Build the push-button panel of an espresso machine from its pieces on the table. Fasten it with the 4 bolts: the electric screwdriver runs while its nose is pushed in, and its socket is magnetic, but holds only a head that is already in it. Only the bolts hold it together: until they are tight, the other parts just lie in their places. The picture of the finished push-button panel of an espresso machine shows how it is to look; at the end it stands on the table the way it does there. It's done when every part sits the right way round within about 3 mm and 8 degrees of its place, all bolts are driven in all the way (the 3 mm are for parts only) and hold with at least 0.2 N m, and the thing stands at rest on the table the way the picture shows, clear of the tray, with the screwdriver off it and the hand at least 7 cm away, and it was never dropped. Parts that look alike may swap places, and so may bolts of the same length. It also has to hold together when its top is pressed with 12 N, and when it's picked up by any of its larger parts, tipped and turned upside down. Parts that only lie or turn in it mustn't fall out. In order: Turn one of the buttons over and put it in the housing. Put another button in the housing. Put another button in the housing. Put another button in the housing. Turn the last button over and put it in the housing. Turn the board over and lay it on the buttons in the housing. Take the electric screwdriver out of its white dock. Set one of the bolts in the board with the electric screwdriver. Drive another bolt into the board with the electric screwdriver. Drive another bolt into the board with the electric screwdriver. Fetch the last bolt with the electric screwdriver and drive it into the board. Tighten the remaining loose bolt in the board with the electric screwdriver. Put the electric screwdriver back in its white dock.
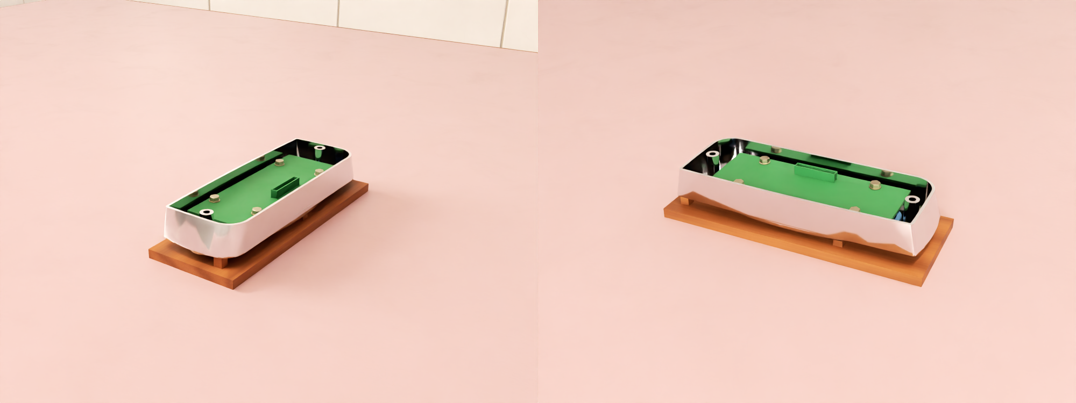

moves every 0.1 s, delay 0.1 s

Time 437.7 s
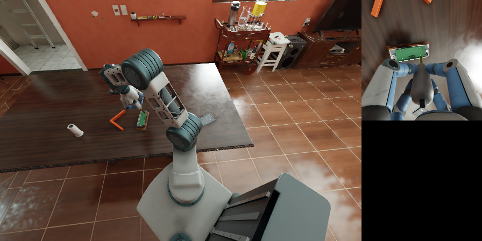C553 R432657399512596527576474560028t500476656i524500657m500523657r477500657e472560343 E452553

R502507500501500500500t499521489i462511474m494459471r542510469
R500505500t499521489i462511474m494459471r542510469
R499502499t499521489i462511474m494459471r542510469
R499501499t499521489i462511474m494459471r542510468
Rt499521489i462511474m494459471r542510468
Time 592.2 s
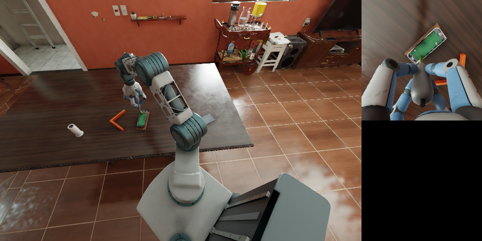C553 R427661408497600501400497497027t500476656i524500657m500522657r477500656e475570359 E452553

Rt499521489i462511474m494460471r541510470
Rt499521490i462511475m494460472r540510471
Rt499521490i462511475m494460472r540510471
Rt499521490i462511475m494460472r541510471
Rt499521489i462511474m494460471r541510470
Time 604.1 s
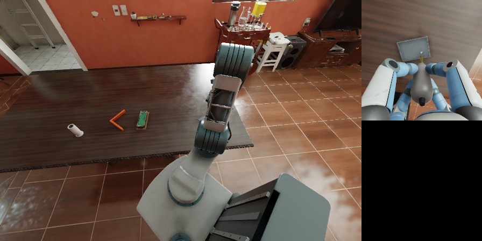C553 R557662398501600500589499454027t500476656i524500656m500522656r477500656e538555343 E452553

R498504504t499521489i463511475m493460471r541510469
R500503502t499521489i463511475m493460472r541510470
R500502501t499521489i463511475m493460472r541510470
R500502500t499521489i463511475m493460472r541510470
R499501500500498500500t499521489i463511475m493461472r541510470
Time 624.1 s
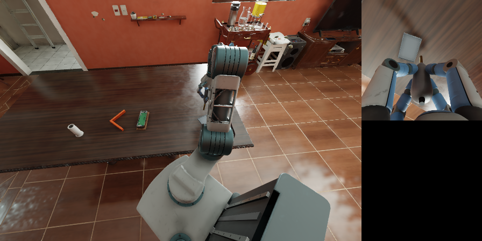C553 R543652414498600502495498600027t500476656i523500656m500522656r477500656e537558347 E452553

Rt499522488i462510474m493461473r541510470
Rt499522488i462510474m493461473r541510470
Rt499522488i462510474m493461473r541510470
Rt499522488i462510474m493461473r541510470
Rt499522488i462510474m493461473r541510470
Rt499522488i462510474m493461473r541510470
Rt499522488i462510474m493461473r541510470
Rt499522488i462510474m493461473r541510470
Rt499522488i462510474m493461473r541510470
Rt499522488i462510474m493461473r541510470
Rt499522488i462510474m493461473r541510470
Rt499522488i462510474m493461473r541510470
Rt499522488i462510474m493461473r541510470
Rt499522488i462510474m493461473r541510470
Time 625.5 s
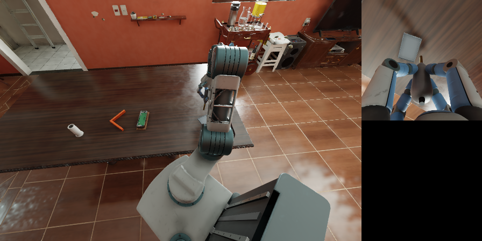C553 R543652414498600502495498600027t500476656i523500656m500522656r477500656e537558347 E452553

Rt499522488i462510474m493461473r541510470
Rt499522488i462510474m493461473r541510470
Rt499522488i462510474m493461473r541510470
Rt499522488i462510474m493461473r541510470
Rt499522488i462510474m493461473r541510470
Rt499522488i462510474m493461473r541510470
Rt499522488i462510474m493461473r541510470
Rt499522488i462510474m493461473r541510470
Rt499522488i462510474m493461473r541510470
Rt499522488i462510474m493461473r541510470
Rt499522488i462510474m493461473r541510470
R497498499500501500500t499522488i462510474m493461473r541510470
R487497498500503500500t499522488i462510474m493461473r541510470
R475496495500504499500t499522488i462510474m493461473r541510470
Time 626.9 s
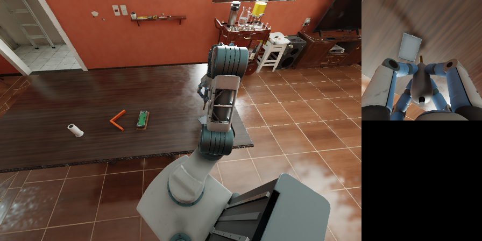C553 R543652414498600502496498600027t500476656i523500656m500522656r477500656e536558347 E452553

R461497492499506499500t499522488i462510474m493461473r541510470
R453499488499509499500t499522488i462510474m493461473r541510470
R448499487500510499500t499522488i462510474m493461473r541510470e480495492
R447498487500510500500t499522488i462510474m493461473r541510470
R447499488500510500500t499522488i462510474m493461473r541510470
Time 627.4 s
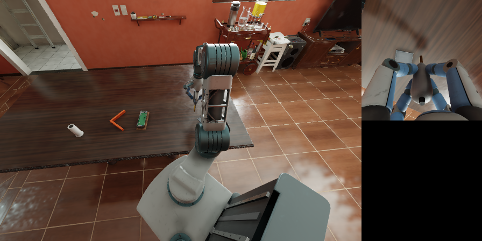C553 R522651409500600501509499600027t500476656i523500656m500522656r477500656e527555343 E452553

R446500491499509500500t499522488i462510474m493461473r541510470
R446500491499509501500t499522488i462510474m493461473r541510470
R447499490500510501500t499522488i462510474m493461473r541510470
R447498490500510500500t499522488i462510474m493461473r541510470
R445498490500509500500t499522488i462510474m493461473r541510470
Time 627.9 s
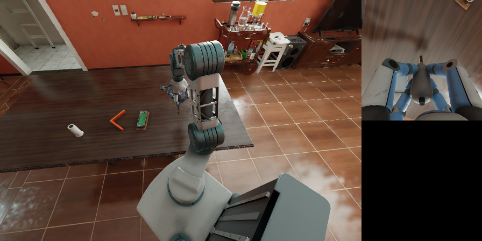C553 R494651404500600501527499596027t500476656i523500656m500522656r477500656e515553342 E452553

R446499489500509500500t499522488i462510474m493461473r541510470
R448499487500510501500t499522488i462510474m493461473r541510470
R447498486500510501500t499522488i462510474m493461473r541510470
R446497487500510500500t499522488i462510474m493461473r541510470
R446498489499509499500t499522488i462510474m493461473r541510470
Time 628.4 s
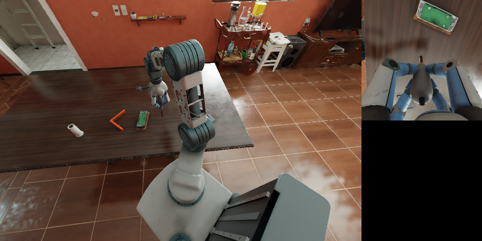C553 R466651397499600501544500590027t500476656i523500656m500522656r477500656e501553343 E452553

R446501494496509498500t499522488i462510474m493461473r541510470
R447504504489509495500t499522488i462510474m493461473r541510470e453524531
R451508513484507493500t499522488i462510474m494461473r541510470
R463514515485505493500t499522488i462510474m494461473r541510470
R477515510490503495500t499522488i462510474m494461473r541510470
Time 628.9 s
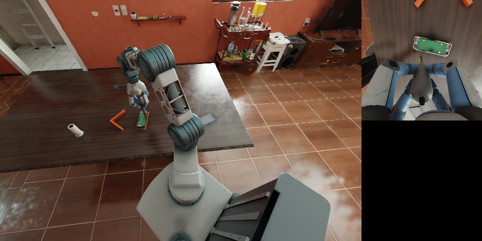C553 R436653397507598483559510581027t500476656i523500656m500522656r477500656e473567358 E452553

R490509504t499522488i462510474m494461473r541510470
R498502501499500500500t499522488i462510474m494461473r541510470
Rt499522488i462510474m494461473r541510470
Rt499522488i462510474m494461473r541510470
Rt499522488i462510474m494461473r541510470
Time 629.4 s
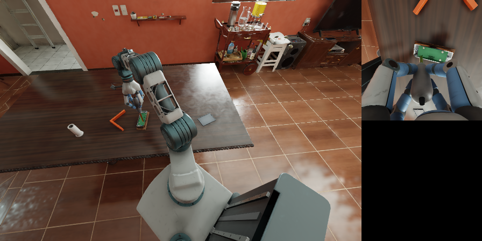C553 R432657398510597477560513579027t500476656i523500656m500522656r477500656e469571362 E452553

Rt499522488i462510474m494461473r541510470
Rt499522488i462510474m494461473r541510470
Rt499522488i462510474m494461473r541510470
Rt499522488i462510474m494461473r541510470
Rt499522488i462510474m494461473r541510470
Rt499523488i462510474m494461473r541510470
Rt499523488i462510474m494461473r541510470
Rt499522488i462510474m494461473r541510470
Rt499522488i462510474m493462473r541510470
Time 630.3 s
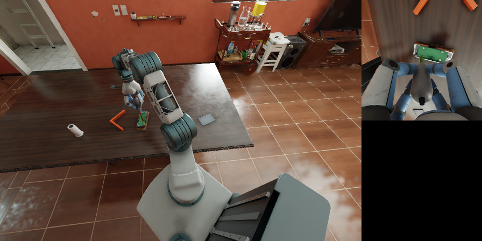C553 R432657398510597477560513579027t500476656i523500656m500522656r477500656e469571362 E452553

Rt499523488i462510474m494461473r541510470
Rt499523488i462510474m494461473r541510470
Rt499523488i462510474m494461473r541510470
Rt499523488i462510474m493462473r541510470
Rt499523488i462510474m493462474r541510470
Rt499523488i462510474m494461473r541510470
Rt499523488i462510474m494461473r541510470
Rt499523488i462510474m494461473r541510470
Rt499523488i462510474m494462474r541510470
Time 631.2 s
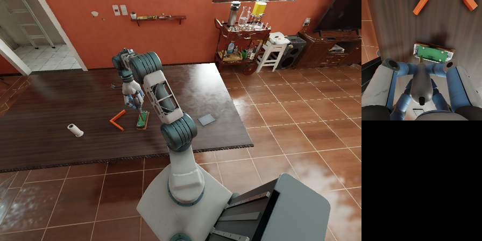C553 R432657398510597477560513579027t500476656i523500656m500522656r477500656e469571362 E452553

Rt499523488i462510474m494462474r541510470
Rt499523488i462510474m494461473r541510470
Rt499523488i462510474m494461473r541510470
Rt499523488i462510474m494461473r541510470
Rt499523488i462510474m494462474r541510470
Rt499523488i462510474m494462474r541510470
Rt499523488i462510474m494461473r541510470
Rt499523488i462510474m494461473r541510470
Rt499523488i462510474m494461473r541510470
Rt499523488i462510474m494462474r541510470
Rt499523488i462510474m494462474r541510470
Rt499523488i462510474m494461473r541510470
Rt499523488i462510474m494461473r541510470
Rt499523488i462510474m494461473r541510470
Rt499523488i462510474m494462474r541510470
Rt499523488i462510474m494462474r541510470
R500500501500501500500t499523488i462510474m494461473r541510470
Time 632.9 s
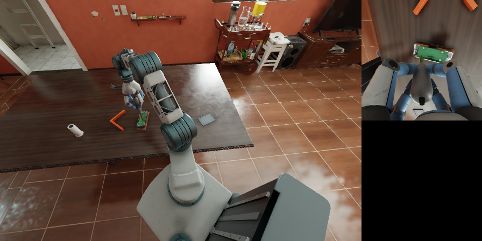C553 R432657398510597477560513579027t500476656i523500656m500522656r477500656e469571362 E452553

R501503502t499523488i462510474m494461473r541510470
R501504502t499523488i462510474m494461473r541510470
R502503501t499523488i462510474m494462474r541510470
R501501500t499523488i462510474m494462474r541510470
R501501500t499523488i462510474m494461473r541510470
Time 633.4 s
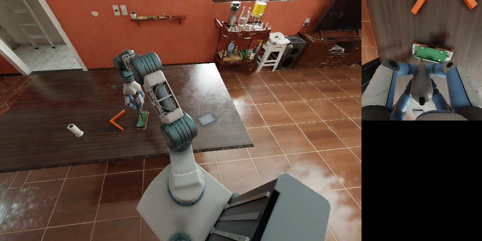C553 R432658399510597477561513578027t500476656i523500656m500522656r477500656e469572363 E452553

R500501500t499523488i462510474m494461473r541510470
Rt499523488i462510474m494461473r541510470
Rt499523488i462510474m494461473r541510470
R500499501t499523488i462510474m494461473r541510470
R500499502t499523488i462510474m494461473r541510470
Rt499523488i462510474m494461473r541510470
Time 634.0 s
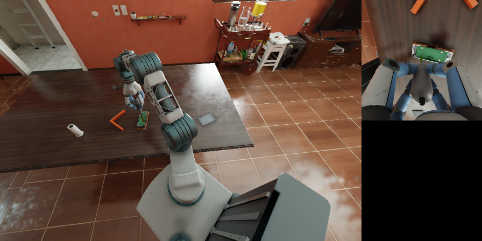C553 R432659399510597477561513578027t500476656i523500656m500522656r477500656e469572363 E452553

R500499501t499523487i462510473m494461472r541510470
Rt499523487i462510473m494460472r541510470
R500499500t499523487i462510473m494460472r541510470
R500499499t499523488i462510474m494461473r541510471
Rt499523488i462510474m494461473r541510471
R501500499t499523488i462510474m494461473r541510471
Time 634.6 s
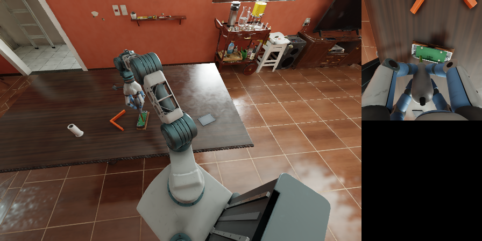C553 R432659400510597476561513578027t500476656i523500656m500522656r477500656e469572363 E452553

Rt499523487i462510473m494461472r541510470
Rt499523488i462510474m494461472r541510470
Rt499523488i462510474m494461473r541510470
Rt499523488i462510474m494461473r541510471
Rt499523488i462510474m494461473r541510471
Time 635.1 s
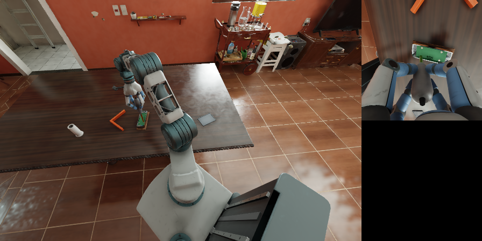C553 R432659399510597476561513578027t500476656i523500656m500522656r477500656e469572363 E452553

Rt499523488i462510474m494461472r541510470
Rt499523488i462510474m494461472r541510470
Rt499523488i462510474m494461472r541510470
Rt499523488i462510474m494461473r541510471
Rt499523488i462510474m494461473r541510471
Rt499523487i462510473m494461472r541510470
Rt499523488i462510474m494461472r541510470
Rt499523488i462510474m494461473r541510471
Rt499523488i462510474m494461473r541510471
Rt499523487i462510473m494461472r541510470
Rt499523488i462510474m494461472r541510470
Rt499523488i462510474m494461473r541510471
Rt499523488i462510474m494461473r541510471
Rt499523488i462510474m494461472r541510470
Rt499523488i462510474m494461472r541510470
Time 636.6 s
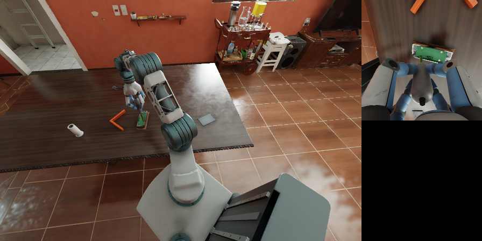C553 R432659399510597476561513578027t500476656i523500656m500522656r477500656e469572363 E452553

Rt499523488i462510474m494461472r541510470
Rt499523488i462510474m494461473r541510471
Rt499523488i462510474m494461473r541510471
Rt499523487i462510473m494461472r541510470
Rt499523488i462510474m494461472r541510470
Rt499523488i462510474m494461473r541510471
Rt499523488i462510474m494461473r541510471
Rt499523487i462510473m494461472r541510470
Rt499523488i462510474m494461472r541510470
Rt499523488i462510474m494461473r541510471
Rt499523488i462510474m494461473r541510471
Rt499523487i462510473m494461472r541510470
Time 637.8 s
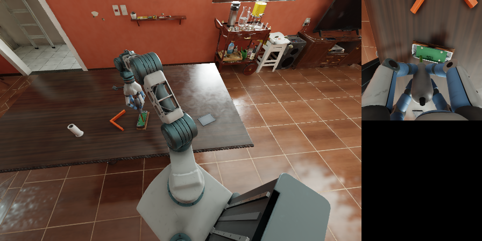C553 R432659399510597476561513578027t500476656i523500656m500522656r477500656e469572363 E452553

Rt499523488i462510474m494461472r541510470
Rt499523488i462510474m494461473r541510471
Rt499523488i462510474m494461473r541510471
Rt499523487i462510473m494461472r541510470
Rt499523488i462510474m494461472r541510470
Rt499523488i462510474m494461473r541510471
Rt499523488i462510474m494461473r541510471
Rt499523487i462510473m494461472r541510470
R500500499t499523488i462510474m494461472r541510470
R500501499501499499500t499523488i462510474m494461473r541510471
R499501500t499523488i462510474m494461473r541510471
R499500499502500500500t499523488i462510474m494460472r541510470
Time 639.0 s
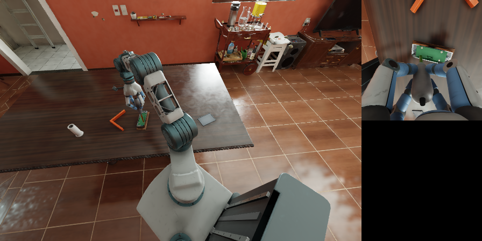C553 R432660399511597477560512579027t500476656i523500656m500522656r477500656e469572363 E452553

R501499496505500502500t499523488i462510474m494460472r541510470
R504497492508500503500t499523488i462510474m494460472r540510471
R505497489509500504500t499523488i462510473m494461472r539510472
R505497488509500504500t499523488i462510474m494460472r540510471
R505497488509500504500t499523488i462510474m494460472r540510471
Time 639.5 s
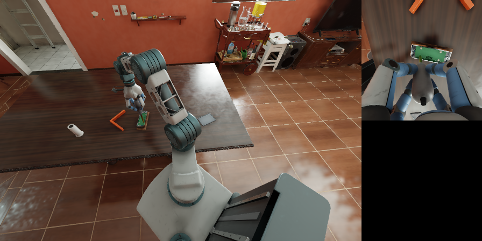C553 R434659395505599489560505580027t500476656i523500656m500522656r477500656e474564355 E452553

R505497487510500503500t499523488i462510474m494460472r541510471
R506498486509500503500t499523488i462510474m494461472r541510471
R505498488508500503500t499523488i462510474m494460472r541510471
R503498494t499523488i462510474m494460472r541510471
Rt499523488i462510474m494460472r541510470
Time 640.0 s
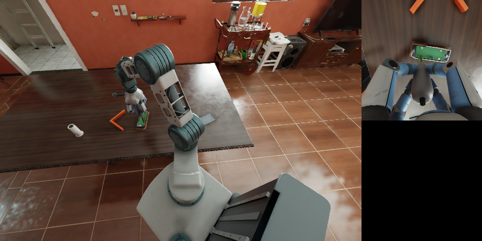C553 R436659390500600503560498580027t500476656i523500656m500522656r477500656e480558346 E452553

R500499500t499523487i462510473m494461472r541510470
Rt499523488i462510474m494461473r541510471
Rt499523488i462510474m494461472r541510471
Rt499523488i462510474m494460472r541510471
Rt499523488i462510474m494460472r541510471
Rt499523488i462510473m494461472r541510470
Rt499523487i462510473m494461472r541510470
Rt499523488i462510473m494461472r541510470
Rt499523488i462510474m494460472r541510471
Rt499523488i462510474m494460472r541510471
Rt499523488i462510474m494461472r541510471
Rt499523488i462510474m494461473r541510471
Rt499523488i462510474m494460472r541510470
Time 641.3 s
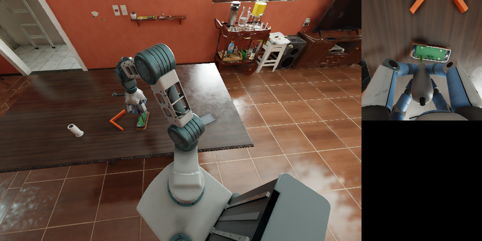C553 R436659390500600503560498580027t500476656i523500656m500522656r477500656e481557345 E452553

Rt499523488i462510474m494460472r541510471
Rt499523488i462510474m494460472r541510471
Rt499523487i462510473m494461472r541510470
Rt499523487i462510473m494461472r541510470
Rt499523488i462510474m494461472r541510471
Rt499523488i462510474m494460472r541510471
Rt499523488i462510474m494460472r541510471
Rt499523488i462510474m494460472r541510471
Rt499523488i462510473m494461472r541510470
Rt499523488i462510473m494461472r541510470
Rt499523488i462510474m494460472r541510471
Rt499523488i462510474m494460472r541510471
Rt499523488i462510474m494460472r541510471
Rt499523488i462510473m494461472r541510470
Rt499523488i462510473m494461472r541510470
Rt499523488i462510474m494460472r541510471
Rt499523488i462510474m494460472r541510471
Rt499523488i462510474m494460472r541510471
Rt499523488i462510473m494461472r541510470
Rt499523488i462510473m494461472r541510470
Rt499523488i462510474m494460472r541510471
Rt499522488i462510474m494460472r541510471
Rt499523488i462510474m494460472r541510471
Rt499523488i462510474m494461472r541510471
Rt499523488i462510474m494461472r541510471
Rt499522488i462510474m494460472r541510471
R500501499t499522488i462510474m494460472r541510471
R500503499t499523488i462510474m494460472r541510471
R500503499t499523488i462510474m494461473r540510471
Rt499523488i462510474m494461473r540510471
R501503500t499522488i462510474m494461473r540510471
R501503500t499522488i462510474m494461473r541510471
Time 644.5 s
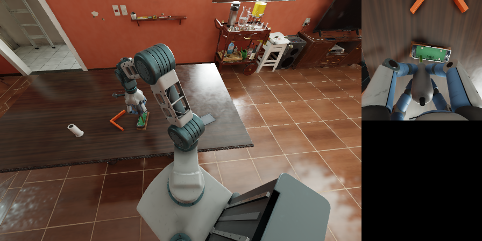C553 R436659390500600503560497580027t500476656i523500656m500522656r477500656e481557345 E452553

Rt499522488i462510474m494461472r541510471
Rt499522488i462510474m494461472r540510471
Rt499522488i462510473m494461472r540510471
Rt499522488i462510474m494461472r540510471
Rt499522488i462510474m494461472r540510471
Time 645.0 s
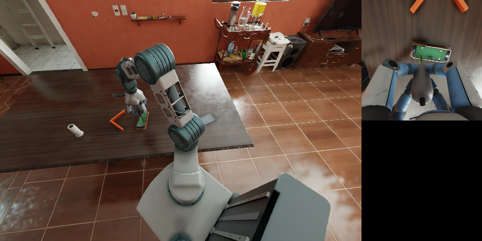C553 R436659390500600503560497580027t500476656i523500656m500522656r477500656e481558346 E452553

Rt499522488i462510474m494461472r540510471
Rt499522488i462510474m494461472r540510471
Rt499522488i462510474m494461472r540510471
Rt499522488i462510474m494461472r540510471
Rt499522488i462510474m494461472r540510471
Rt499522488i462510474m494461472r540510471
R500501500t499522488i462510474m494461472r540510471
R500499500t499522488i462510474m494461472r540510471
Rt499522488i462510474m494461472r540510471
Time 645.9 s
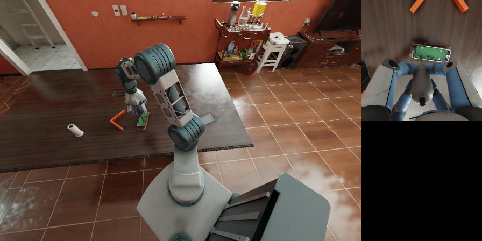C553 R436659390500600503560497580027t500476656i523500656m500522656r477500656e481557346 E452553

R501500500t499522488i462510473m494460471r541510470
Rt499522488i462510474m494460472r541510471e503502501
Rt499522488i462510474m494461472r541510471
Rt499522488i462510474m494461472r540510471
Rt499522488i462510474m494460471r541510470
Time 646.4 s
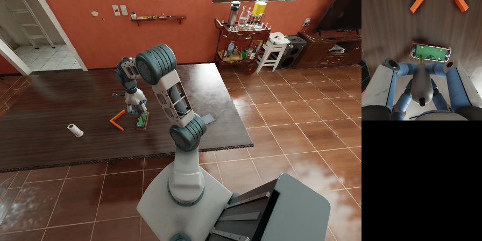C553 R436659390500600503560498580027t500476656i523500656m500522656r477500656e482558346 E452553

Rt499522488i462510473m494460471r541510470
Rt499522489i462510474m494460472r541510471
Rt499522488i462510474m494461472r541510471
R499501499t499522488i462510474m494461472r541510471
R499502500t499522488i462510474m494460472r541510471
R500503500t499522488i462510474m494460472r540510471
R500504500t499522488i462510474m494461472r540510471
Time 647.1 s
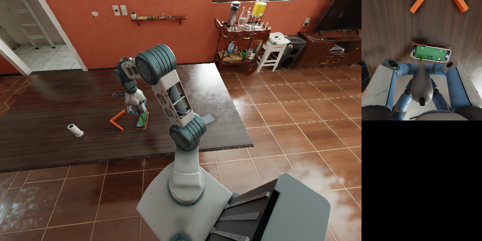C553 R436659390500600503560497580027t500476656i523500656m500522656r477500656e481558346 E452553

Rt499522488i462510473m494461472r540510471
Rt499522488i462510473m494461472r540510471
Rt499522488i462510474m494461472r540510471
Rt499522488i462510474m494461472r540510471
Rt499522488i462510474m494461472r540510471
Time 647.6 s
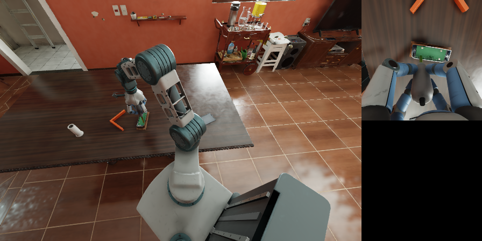C553 R436660390500600503560497580027t500476656i523500656m500522656r477500656e481558346 E452553

Rt499522488i462510474m494461472r540510471
R500500500t499522488i462510474m494461472r540510471
R500499500t499522488i462510474m494461472r540510471
R500499500t499522488i462510474m494461472r541510471
R500499501t499522488i462510474m494461472r541510471
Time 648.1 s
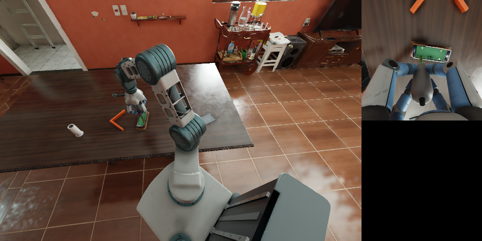C553 R436659390500600503560497580027t500476656i523500656m500522656r477500656e481558346 E452553

Rt499522489i462510474m494460472r541510471
Rt499522488i462510474m494460471r541510471
Rt499522488i462510474m494460471r541510471
Rt499522488i462510474m494460472r541510471
Rt499522488i462510474m494461472r541510471
Rt499522488i462510474m494460472r541510471
Rt499522488i462510474m494460471r541510471
R500500500t499522488i462510474m494460471r541510471
R500501500t499522489i462510474m494460472r541510471
